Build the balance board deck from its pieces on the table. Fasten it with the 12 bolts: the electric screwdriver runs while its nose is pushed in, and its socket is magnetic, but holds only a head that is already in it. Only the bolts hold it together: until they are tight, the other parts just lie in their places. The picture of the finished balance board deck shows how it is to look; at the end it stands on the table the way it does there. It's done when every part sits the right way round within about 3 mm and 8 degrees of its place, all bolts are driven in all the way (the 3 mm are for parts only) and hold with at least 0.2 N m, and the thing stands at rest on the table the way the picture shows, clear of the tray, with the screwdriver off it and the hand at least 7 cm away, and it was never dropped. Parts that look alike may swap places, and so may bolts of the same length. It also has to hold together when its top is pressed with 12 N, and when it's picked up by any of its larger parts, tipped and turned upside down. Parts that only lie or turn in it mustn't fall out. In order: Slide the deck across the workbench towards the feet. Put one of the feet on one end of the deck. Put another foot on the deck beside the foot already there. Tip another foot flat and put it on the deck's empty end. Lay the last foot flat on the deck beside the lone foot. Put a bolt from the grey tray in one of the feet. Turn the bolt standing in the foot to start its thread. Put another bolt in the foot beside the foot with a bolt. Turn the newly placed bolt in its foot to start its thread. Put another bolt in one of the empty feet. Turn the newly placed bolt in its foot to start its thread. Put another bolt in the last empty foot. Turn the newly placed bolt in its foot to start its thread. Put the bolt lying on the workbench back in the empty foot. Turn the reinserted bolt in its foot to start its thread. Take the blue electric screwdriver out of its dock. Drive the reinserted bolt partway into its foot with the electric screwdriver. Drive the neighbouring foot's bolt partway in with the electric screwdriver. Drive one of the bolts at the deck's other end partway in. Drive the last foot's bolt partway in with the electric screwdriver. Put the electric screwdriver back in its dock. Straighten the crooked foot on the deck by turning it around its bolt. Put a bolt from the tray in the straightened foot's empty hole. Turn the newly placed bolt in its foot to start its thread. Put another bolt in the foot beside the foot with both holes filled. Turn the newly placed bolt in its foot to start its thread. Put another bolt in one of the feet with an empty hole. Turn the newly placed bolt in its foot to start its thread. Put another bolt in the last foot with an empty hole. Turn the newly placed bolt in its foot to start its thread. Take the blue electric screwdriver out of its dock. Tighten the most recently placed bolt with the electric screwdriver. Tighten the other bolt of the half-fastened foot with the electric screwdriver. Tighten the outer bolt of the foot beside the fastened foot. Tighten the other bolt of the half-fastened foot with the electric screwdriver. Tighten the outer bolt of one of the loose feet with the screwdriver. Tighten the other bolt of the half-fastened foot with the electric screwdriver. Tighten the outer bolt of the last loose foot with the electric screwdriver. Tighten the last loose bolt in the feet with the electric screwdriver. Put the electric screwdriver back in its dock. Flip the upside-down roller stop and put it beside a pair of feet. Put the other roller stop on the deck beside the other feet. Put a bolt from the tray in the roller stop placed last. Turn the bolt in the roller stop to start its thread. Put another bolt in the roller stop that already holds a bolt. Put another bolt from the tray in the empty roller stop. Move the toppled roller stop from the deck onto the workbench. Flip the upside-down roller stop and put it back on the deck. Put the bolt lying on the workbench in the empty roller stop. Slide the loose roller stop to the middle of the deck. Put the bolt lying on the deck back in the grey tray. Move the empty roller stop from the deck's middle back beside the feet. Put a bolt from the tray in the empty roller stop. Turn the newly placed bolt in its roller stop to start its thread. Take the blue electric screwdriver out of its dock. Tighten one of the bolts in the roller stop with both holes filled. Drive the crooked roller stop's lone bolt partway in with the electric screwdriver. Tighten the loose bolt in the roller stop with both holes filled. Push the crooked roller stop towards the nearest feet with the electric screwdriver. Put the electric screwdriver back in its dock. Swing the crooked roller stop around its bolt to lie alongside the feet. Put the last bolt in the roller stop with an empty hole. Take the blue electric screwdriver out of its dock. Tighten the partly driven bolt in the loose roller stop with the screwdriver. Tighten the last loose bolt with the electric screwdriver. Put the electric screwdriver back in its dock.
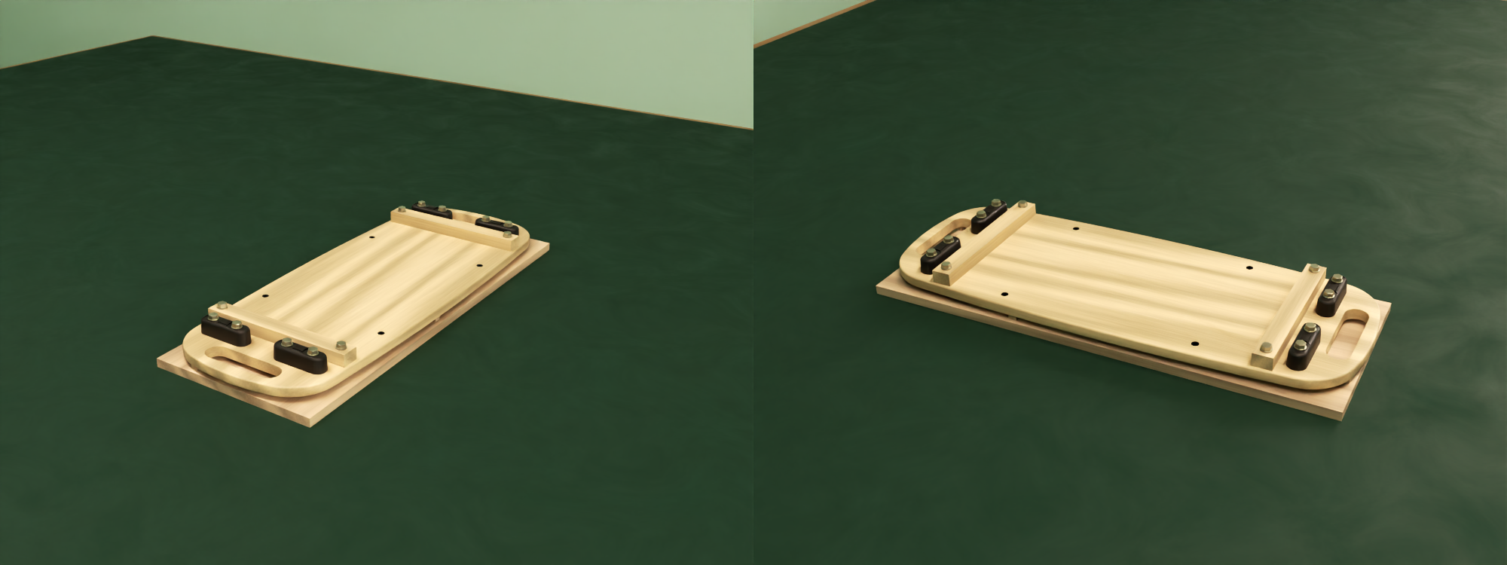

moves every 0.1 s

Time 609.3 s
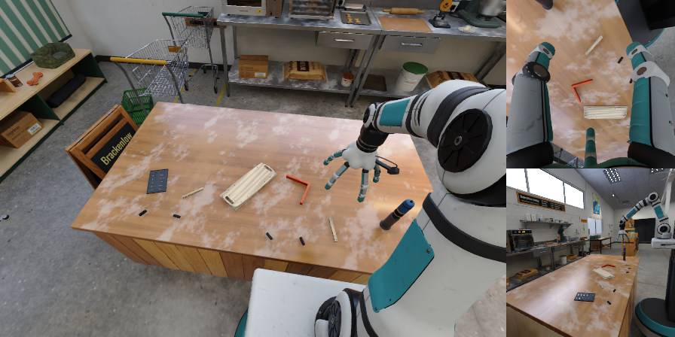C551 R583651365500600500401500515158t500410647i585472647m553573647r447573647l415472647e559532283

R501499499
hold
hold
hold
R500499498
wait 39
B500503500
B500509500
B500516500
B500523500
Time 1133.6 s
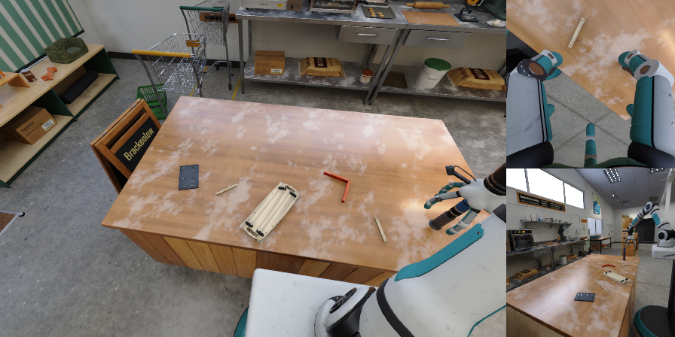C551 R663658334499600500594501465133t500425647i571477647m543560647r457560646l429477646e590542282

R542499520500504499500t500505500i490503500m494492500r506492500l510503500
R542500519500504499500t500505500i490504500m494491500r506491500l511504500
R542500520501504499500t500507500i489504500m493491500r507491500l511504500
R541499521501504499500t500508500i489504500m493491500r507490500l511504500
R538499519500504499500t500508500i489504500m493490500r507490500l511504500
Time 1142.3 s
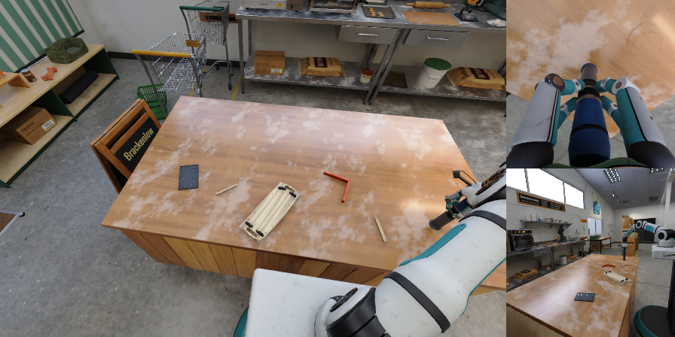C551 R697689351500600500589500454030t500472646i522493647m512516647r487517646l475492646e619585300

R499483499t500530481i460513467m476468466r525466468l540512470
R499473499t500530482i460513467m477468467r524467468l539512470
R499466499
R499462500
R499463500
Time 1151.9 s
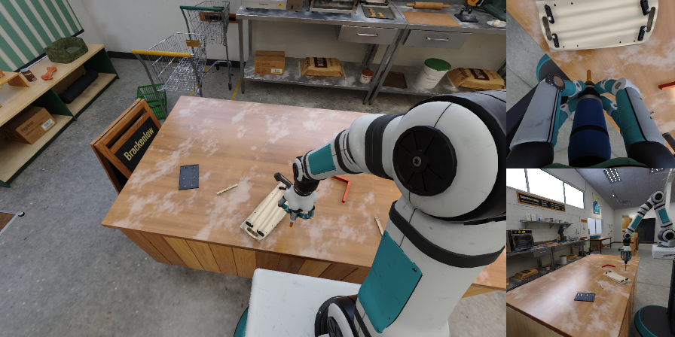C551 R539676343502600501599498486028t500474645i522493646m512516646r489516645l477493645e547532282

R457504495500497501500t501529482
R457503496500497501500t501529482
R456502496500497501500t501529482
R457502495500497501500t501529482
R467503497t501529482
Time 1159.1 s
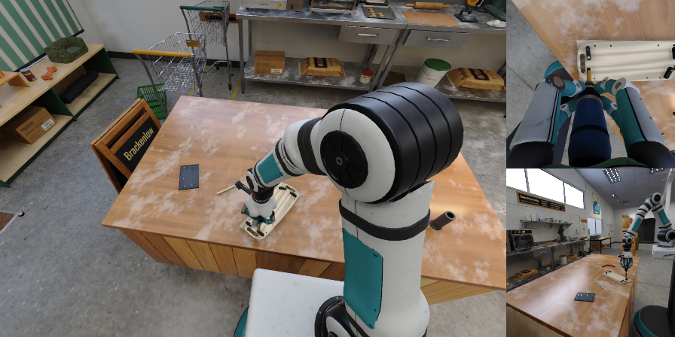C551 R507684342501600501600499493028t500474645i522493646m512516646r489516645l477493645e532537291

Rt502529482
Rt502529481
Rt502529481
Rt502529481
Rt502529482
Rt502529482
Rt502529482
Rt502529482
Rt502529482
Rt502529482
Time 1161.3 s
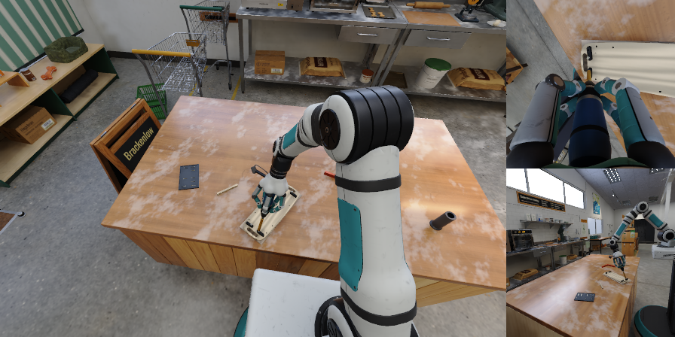C551 R514687353479591465598518490028t500474645i522493646m512516646r489516645l477493645e540551313

R501486499t502530481i459511466
R495485494506500497500t502529481
R488488491511500494500t502529482i459511465
R483491488514500492500t503529481
R482493488515500490500t503530481r523467467
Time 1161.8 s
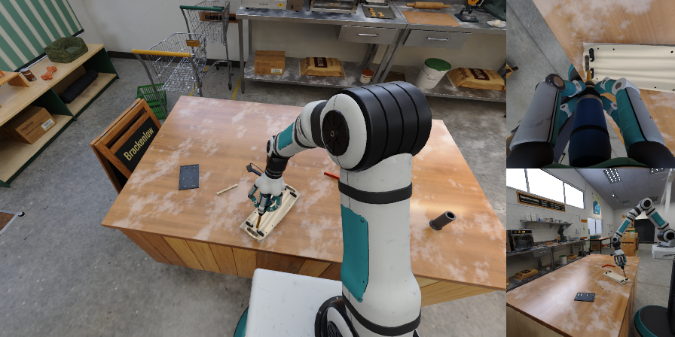C551 R511681352483595472599515491028t500474645i522493646m512516646r489516645l477493645e537544303

R482493488516500490500t503530481
R482494487516500491500t503529481l535509474
R485497489513500493500t503529481
R490500492510500495500t503529481
R495500496t503530481
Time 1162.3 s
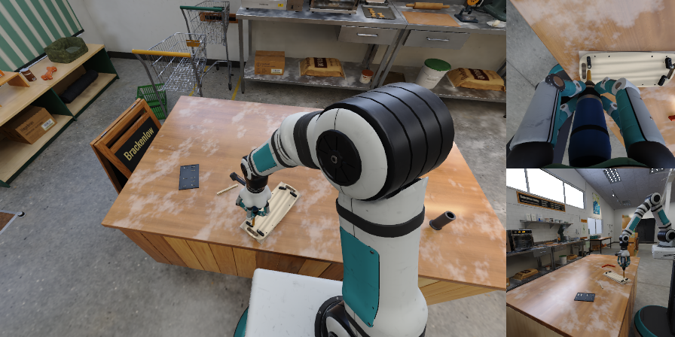C551 R502680347500600500600500493027t500474645i522493646m512516646r489516645l477493645e532538291

Rt503530481
R501498500500500500500t503529482i458511465
Rt503529482
Rt503529481
Rt503529481
Rt503529481i459511465
Rt503529481
Rt503529481
Rt503529482i458511465
Rt503529482l535510475
Rt503529481
Rt503529481
Rt503529481
Rt503529481
Rt503529481
Rt503529481
Rt503529481
R500498500t503529481r523468467
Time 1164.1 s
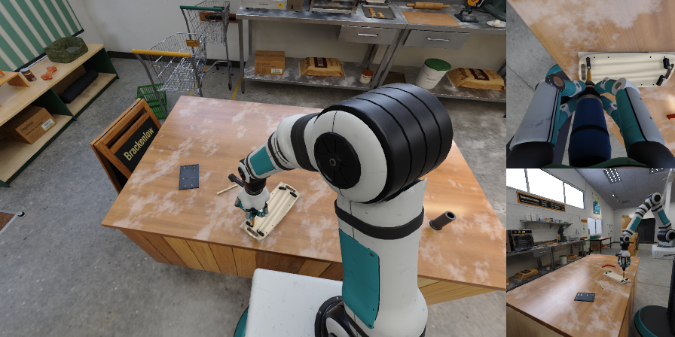C551 R501681347501600501600499493027t500474645i522493646m512516646r489516645l477493645e531538291

R498499501t503529481
R497500501t503529481
R496500501t503529481
R498501501501500500500t503529481l534509475
R500501500t503529481
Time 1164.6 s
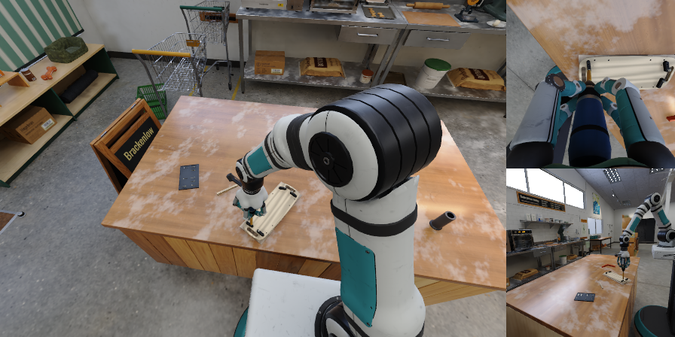C551 R499682348501600502600499493028t500474645i522493646m512516646r489516645l477493645e530539292

R501502499t503529481
R500502499t503529481
R500502499t503529481
R501502498t503529481
R501502498t503529481
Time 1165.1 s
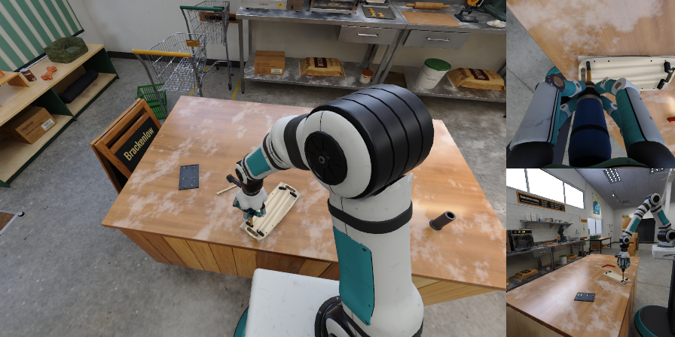C551 R499683348501600502600499493027t500474645i522493646m512516646r489516645l477493645e529539293

R501503499t503529481
R500503499t503529481
R500504499t503529481
Rt503529481
Rt503529481
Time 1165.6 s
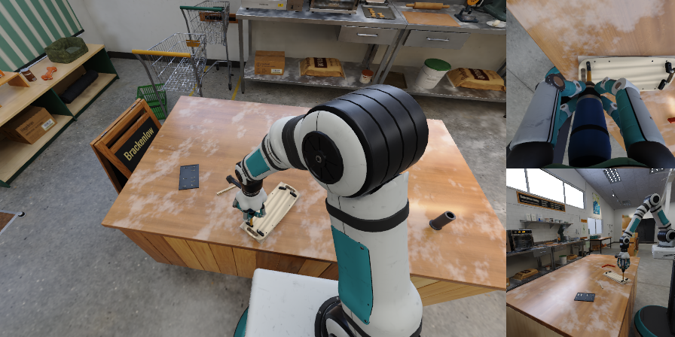C551 R499684349501600502600499493027t500474645i522493646m512516646r489516645l477493645e528540294

Rt503529481
Rt503529481
R501502498t503529481
R501503497t503529481
R502503498t503529481i459511465
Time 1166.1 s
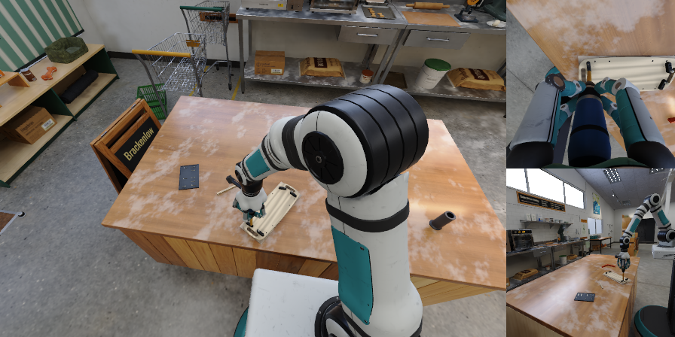C551 R499684348501600502600499493027t500474645i522493646m512516646r489516645l477493645e528540294

Rt503529481
R503503499t503529481
R503503500t503529482l534509476
R502503500t503529482
R500503500t503529482i458511464
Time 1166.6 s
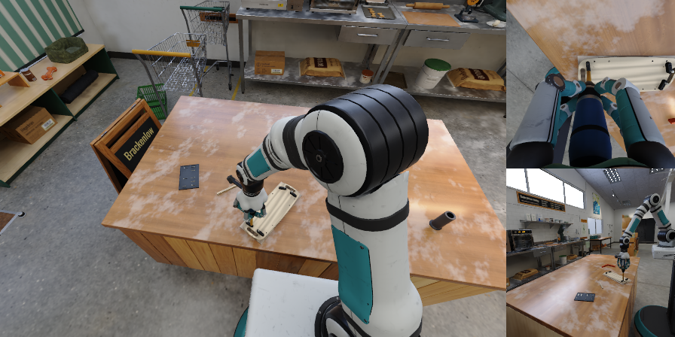C551 R499685349501600502600499493027t500474645i522493646m512516646r489516645l477493645e529540295

Rt503529482
R500503499t503529482
R500503498t503529482i459511465
Rt503529482
R501503498t503529481
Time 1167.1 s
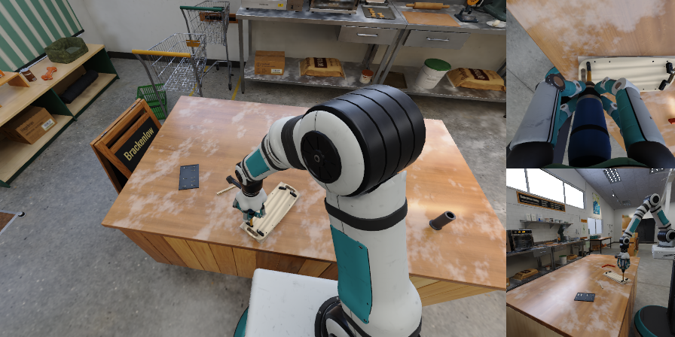C551 R499685349501600502600499493027t500474645i522493646m512516646r489516645l477493645e528540295

Rt503529481m480470475
R502503499t503529482
Rt503529482
Rt503529482
Rt503529482i458511465
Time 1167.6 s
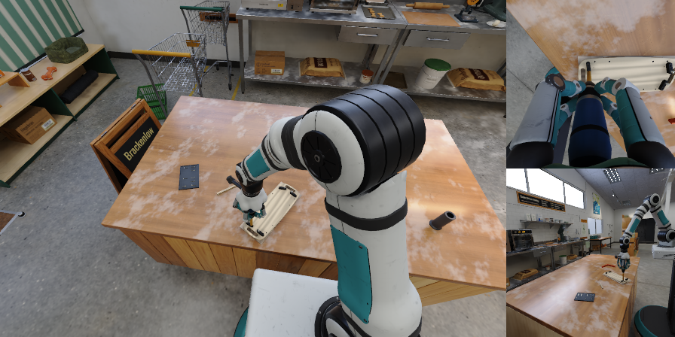C551 R499685349501600502600499493027t500474645i522493646m512516646r489516645l477493645e528540295

Rt503529482
Rt503529482
R501500499t503529482
R501498499t503529482
R501498499t503529482
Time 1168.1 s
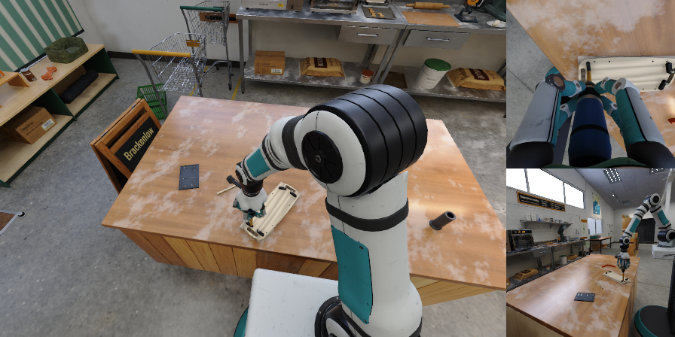C551 R499684349501600502600499493027t500474645i522493646m512516646r489516645l477493645e528540294

Rt503529482
Rt503529482
Rt503529482
Rt503529482
Rt503529482
Rt503529482
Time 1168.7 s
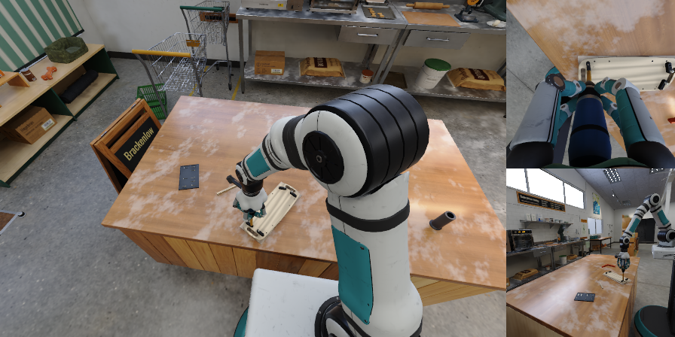C551 R499684349501600502600499493027t500474645i522493646m512516646r489516645l477493645e529540294

Rt503529482
Rt503529482
Rt503529482
Rt503529482
Rt503529482
Rt503529482
Rt503529482
Rt503529482
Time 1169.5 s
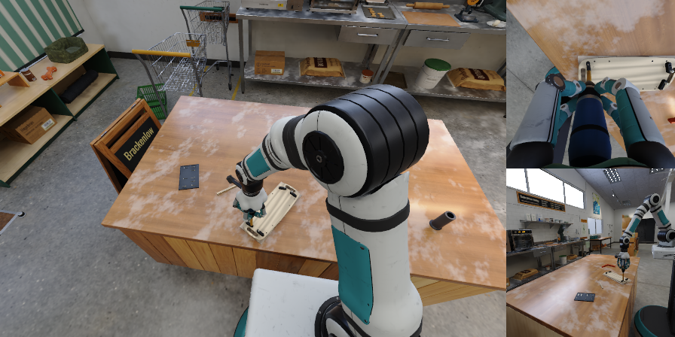C551 R499684349501600502600499493027t500474645i522493646m512516646r489516645l477493645e529540294

Rt503529482
R502500500499500502500t503529482l534508476
R506499503496500505500t503529482
R511499507493500508500t503530481
R515500511490500512500t503529482
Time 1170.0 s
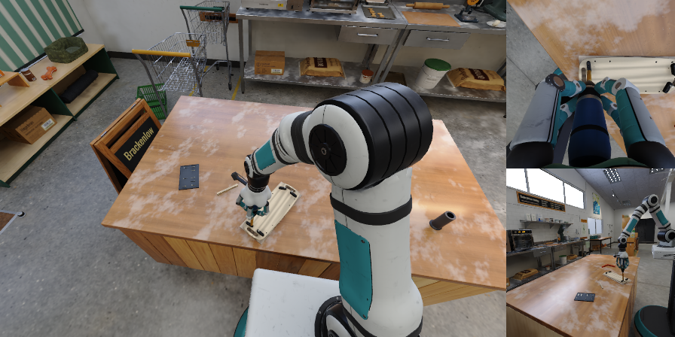C551 R502684351493600494600507493027t500474645i522493646m512516646r489516645l477493645e531540296

R517502513489500514500t503529482l534509476
R518503514488500515500t503529482
R517503513488500514500t503529482
R516503512489500513500t503529482
R512499508492500510500t503529482
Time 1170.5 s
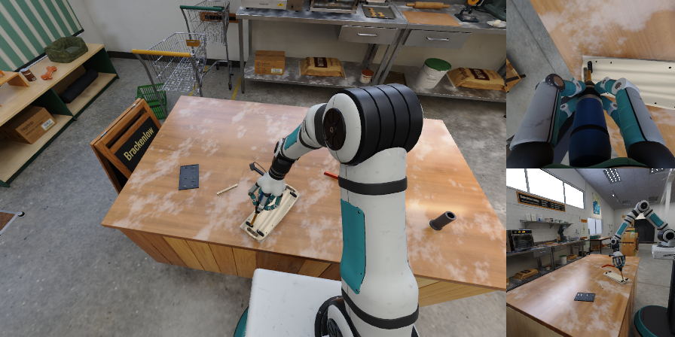C551 R510686357469591474595530489027t500474645i522493646m512516646r489516645l477493645e540548310

R506493503t503529481
R504487503t503529481
R507486507503500497500t503529481
R514487516505500495500t503529481
R522491525506500492500t503529481
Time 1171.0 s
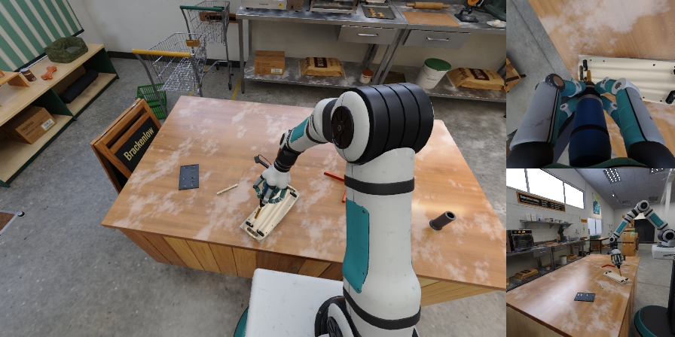C551 R514681363471593476596527490027t500474645i522493646m512516646r489516645l477493645e543547310

R528494530508501491500t503529481
R529496531509500490500t503529481
R529495530508500490500t503529481
R528495531508500490500t503529481
R528496531509500490500t503529481
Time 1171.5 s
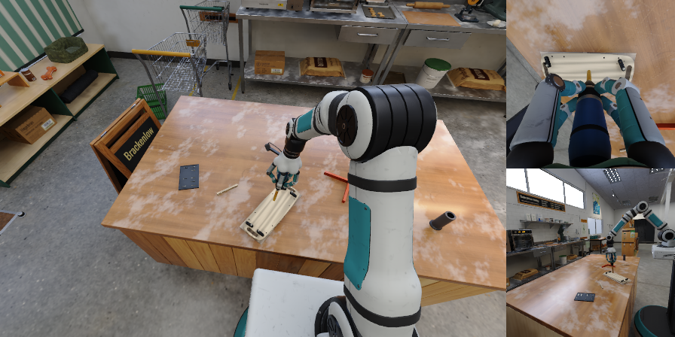C551 R530680380488599491599511492027t500474645i522493646m512516646r489516645l477493645e545548311

R528496532509500490500t503529481
R525497529508500491500t503529481
R518500521506500494500t503529481
R510502512504500496500t503529481
R506500507t503529482m481470475
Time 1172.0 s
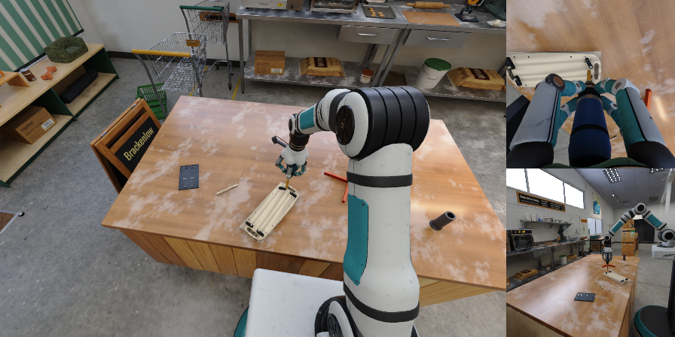C551 R540680393500600501600500493027t500474645i522493646m512516646r489516645l477493645e546551314

R503499503501500498500t503529482i458511464
R502499500501500499500t503529482
Rt503529481
Rt503529482
Rt503529482
Rt503529482
Rt503529482
Rt503529481
Rt503529481
Rt503529482
Rt503529482
Rt503529482
Rt503529482
Rt503529482
Rt503529482
Rt503529482
Rt503529482l533509477
Rt503529482
Rt503529482
R499498500t503529482
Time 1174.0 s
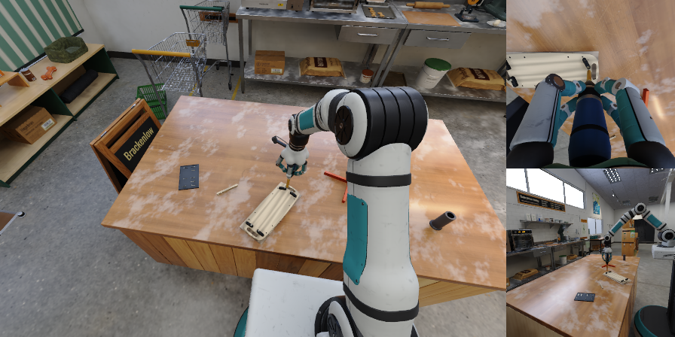C551 R540681393501600502600499493027t500474645i522493646m512516646r489516645l477493645e546551315

R497499501t503529482
R496500501t503529482
R497500501t503529482
R498500501t503529482
R499500500t503529482
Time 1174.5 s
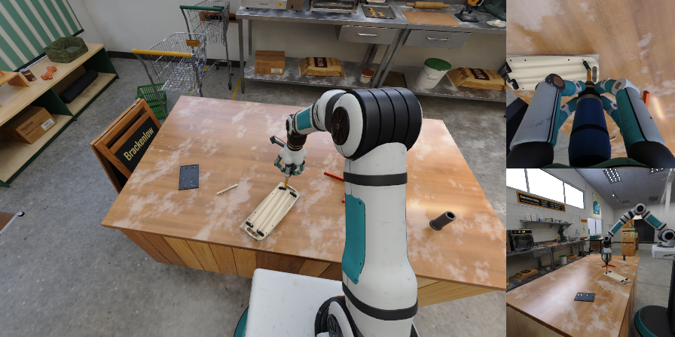C551 R538682394501600502600499493027t500474645i522493646m512516646r489516645l477493645e545553316

R500500499t503529482
R500501499t503529482
R501501499t503529482
R501501499t503529482
R501501499t503529482
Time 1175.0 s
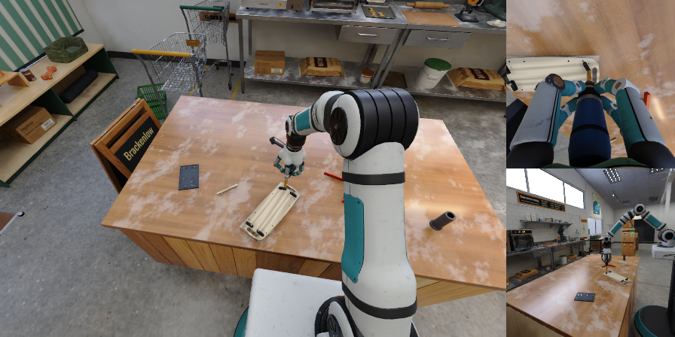C551 R538683395501600502600499493027t500474645i522493646m512516646r489516645l477493645e545553317

R500501498t503529482
R500502498t503529482
R501503498t503529482
R501503498t503529482m481469475
R501503498t503529482
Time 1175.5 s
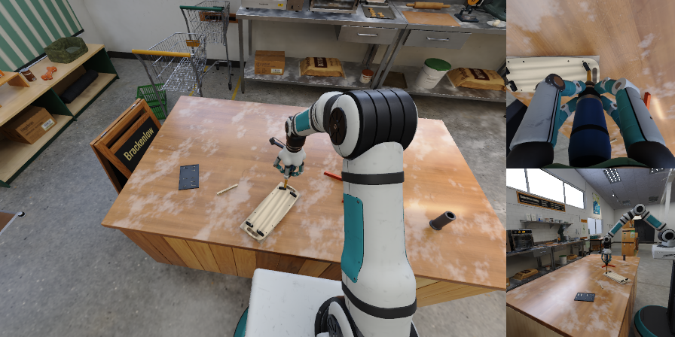C551 R538684395501600502600499493027t500474645i522493646m512515646r489516645l477493645e545554317

Rt503529482
R501502499t503529482
Rt503529482
R500502498t503529482l533508477
Rt503529482
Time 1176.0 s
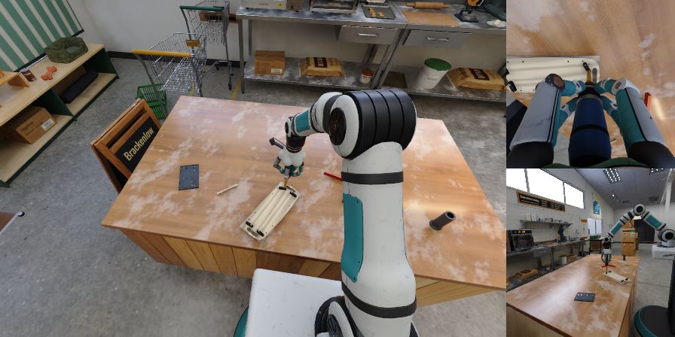C551 R538684395501600502600499493027t500474645i522493646m512515646r489516645l477493645e545554317

R501502497t503529482
R502502498t503529482
R502502498500500501500t503529482
R502501499t503529482
R501501500t503529482
